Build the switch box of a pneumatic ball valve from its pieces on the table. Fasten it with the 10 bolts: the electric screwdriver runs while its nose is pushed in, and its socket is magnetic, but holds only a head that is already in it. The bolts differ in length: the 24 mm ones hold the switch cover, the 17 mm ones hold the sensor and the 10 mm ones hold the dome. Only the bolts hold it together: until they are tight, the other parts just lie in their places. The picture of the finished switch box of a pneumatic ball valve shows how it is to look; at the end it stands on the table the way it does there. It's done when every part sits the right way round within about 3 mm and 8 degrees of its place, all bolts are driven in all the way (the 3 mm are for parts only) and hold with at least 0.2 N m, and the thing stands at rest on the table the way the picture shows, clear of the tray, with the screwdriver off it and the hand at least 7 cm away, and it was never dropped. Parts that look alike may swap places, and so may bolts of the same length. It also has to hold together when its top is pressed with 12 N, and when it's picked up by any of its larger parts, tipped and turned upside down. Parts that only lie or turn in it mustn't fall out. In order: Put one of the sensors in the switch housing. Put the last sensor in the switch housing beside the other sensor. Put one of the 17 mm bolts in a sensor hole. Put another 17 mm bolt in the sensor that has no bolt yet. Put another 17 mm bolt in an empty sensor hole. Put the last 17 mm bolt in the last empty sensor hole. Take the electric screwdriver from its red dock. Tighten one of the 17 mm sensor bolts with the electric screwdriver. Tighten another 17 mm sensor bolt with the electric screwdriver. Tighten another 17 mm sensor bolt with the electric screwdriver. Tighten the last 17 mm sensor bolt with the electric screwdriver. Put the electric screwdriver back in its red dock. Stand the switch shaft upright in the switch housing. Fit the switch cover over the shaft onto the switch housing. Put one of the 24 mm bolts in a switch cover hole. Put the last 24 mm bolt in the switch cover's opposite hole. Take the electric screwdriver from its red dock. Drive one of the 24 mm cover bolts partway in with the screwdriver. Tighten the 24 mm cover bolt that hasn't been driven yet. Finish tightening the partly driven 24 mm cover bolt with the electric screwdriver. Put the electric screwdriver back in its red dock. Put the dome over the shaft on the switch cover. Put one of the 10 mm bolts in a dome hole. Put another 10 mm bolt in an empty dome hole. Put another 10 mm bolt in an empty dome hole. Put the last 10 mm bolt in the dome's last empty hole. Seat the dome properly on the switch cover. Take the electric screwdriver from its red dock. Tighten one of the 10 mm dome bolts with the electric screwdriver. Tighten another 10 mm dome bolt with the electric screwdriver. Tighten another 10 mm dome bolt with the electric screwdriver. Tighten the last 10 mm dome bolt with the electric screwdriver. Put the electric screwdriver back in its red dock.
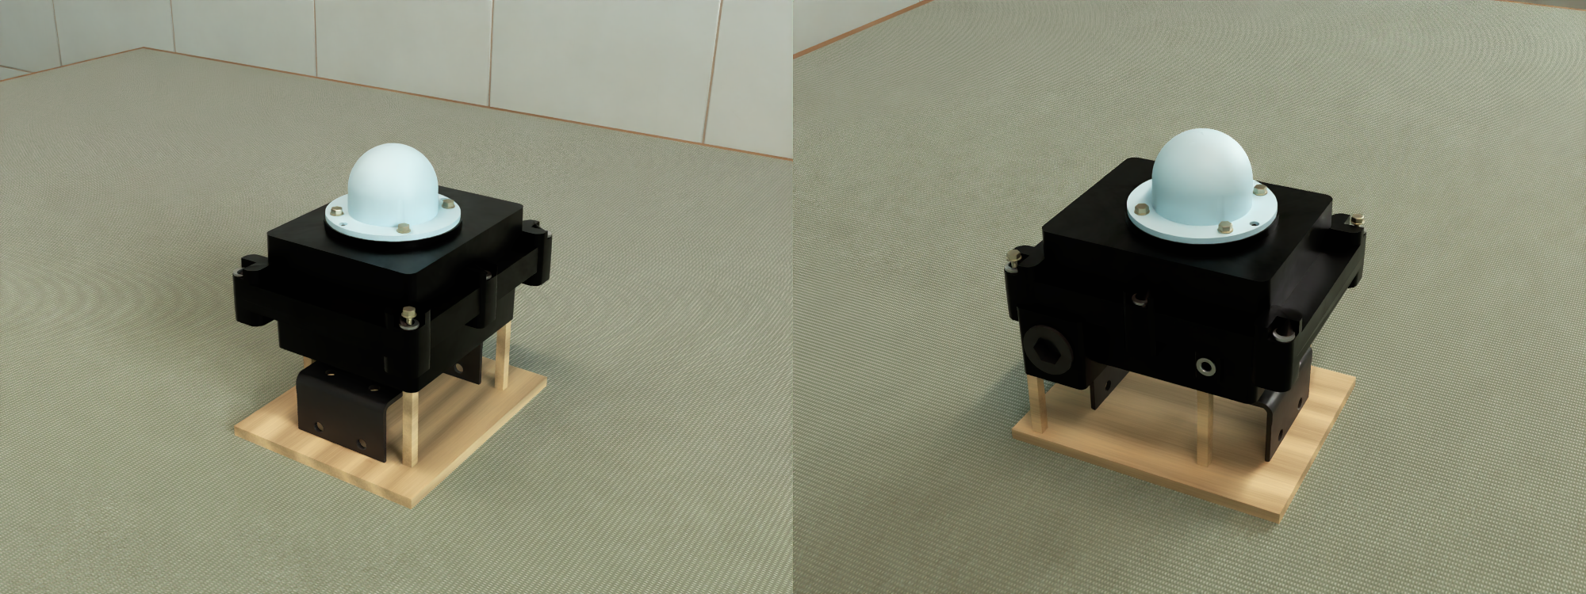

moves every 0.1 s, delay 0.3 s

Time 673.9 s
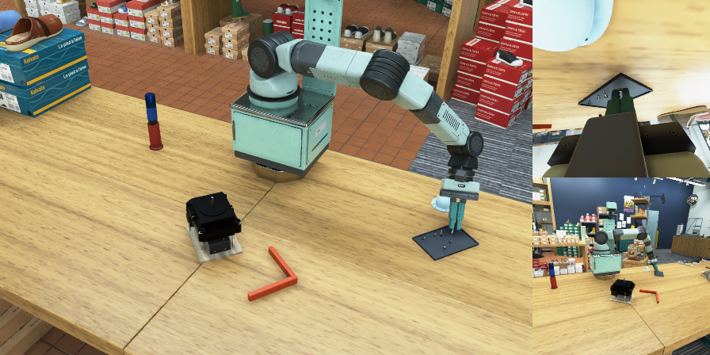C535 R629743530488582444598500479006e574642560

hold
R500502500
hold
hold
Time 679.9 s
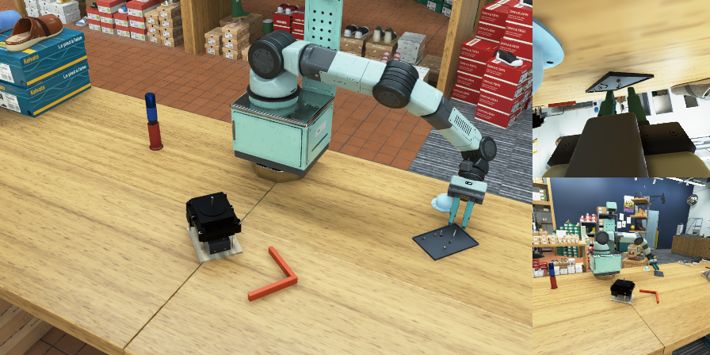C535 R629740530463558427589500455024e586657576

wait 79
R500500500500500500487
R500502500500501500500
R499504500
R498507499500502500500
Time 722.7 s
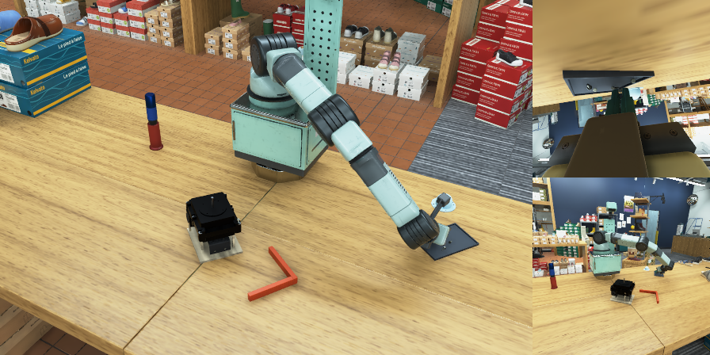C535 R616742528547558567418501557006e541661536

R501506499
R501504500
R501502500
hold
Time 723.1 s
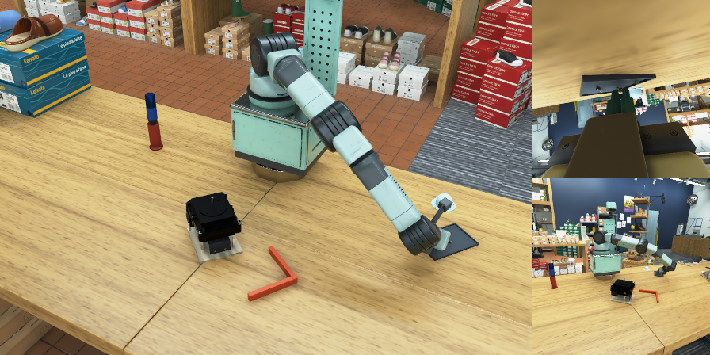C535 R615743525545557568417500556006e543668538

hold
hold
hold
hold
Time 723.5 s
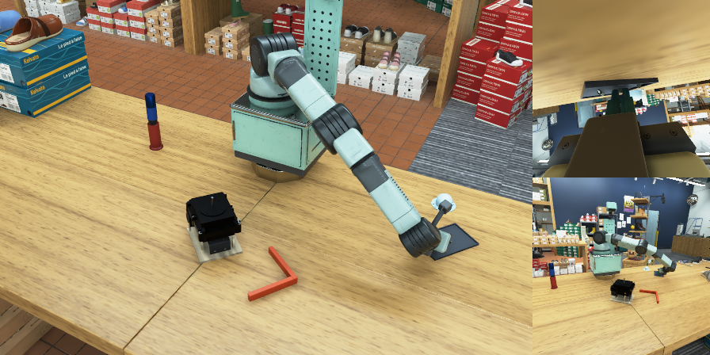C535 R615744524545557568417500556006e544669538

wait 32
R500500500500500500514
R500500500500500500505
hold
hold
hold
R500498501
R500496501499499500500
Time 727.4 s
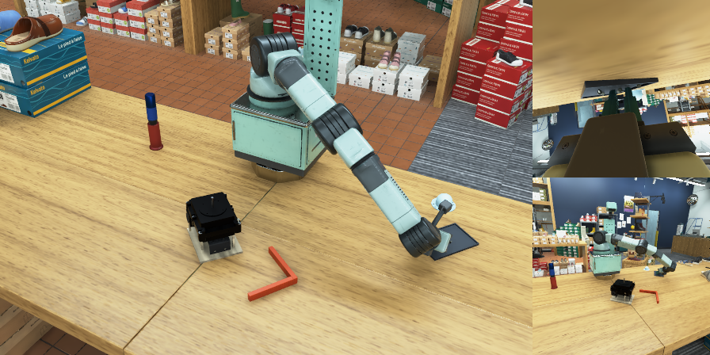C535 R615744524546557568417500556011e543669538

R500494501498498501500
R501494502497496502500
R504494504495494503500
R505496506494491504513
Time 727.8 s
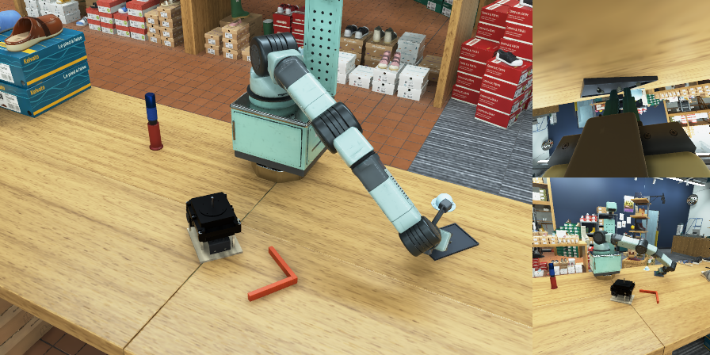C535 R615743525545558568416500555011e543666538

R505498506492489504500
R506499506491488504500
R506499506491489504500
R505500506492491504500
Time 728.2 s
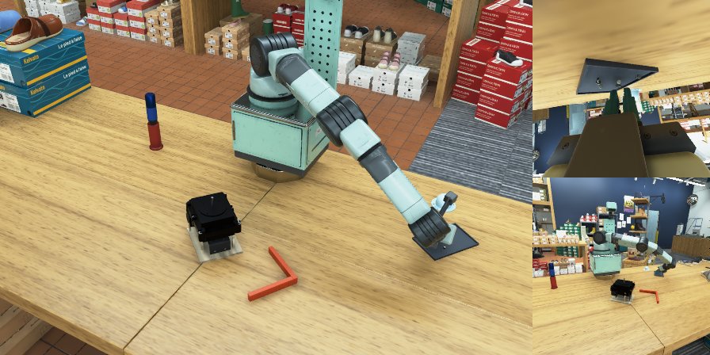C535 R617741527535565568411500546011e549663540

R504499504494493502500
R502499502496496501500
R501499501498498501500
hold
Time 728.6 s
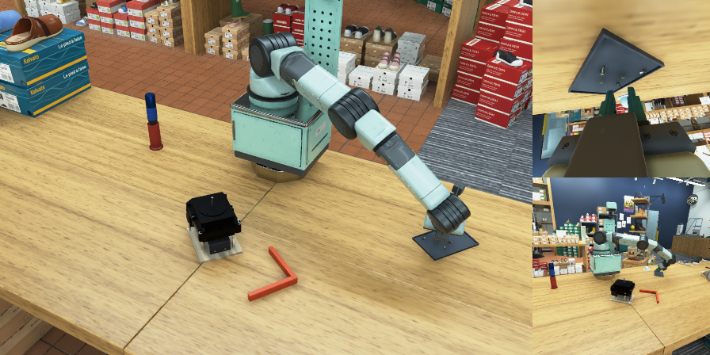C535 R619740529521575563405500532024e555659544

hold
hold
hold
hold
